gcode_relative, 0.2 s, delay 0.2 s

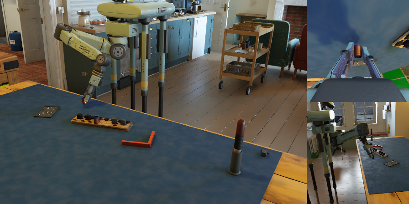R 590 54 59, 38 -24 -89, 76 64 15, 22. Base. Camera 1800 1251 707, -79 -48 -37, -53 85 2

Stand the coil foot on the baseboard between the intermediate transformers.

G91 G1 X-1.1 Y0.9 Z-13.1 A-1.9 B-0.2 C0.4 S12.9
